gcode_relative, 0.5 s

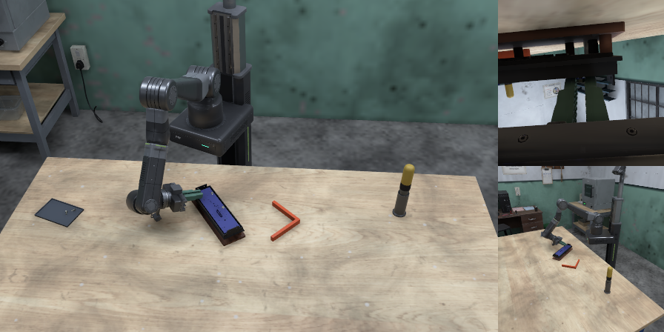R 435 188 58, -81 52 -29, -54 -84 0, 8. Base. Camera 1584 1017 1344, -68 -37 -64, -46 89 -2

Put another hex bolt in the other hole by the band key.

G91 G1 X0.7 Y0.2 Z0.1 A0.1 B0.2 C0.0 S23.4
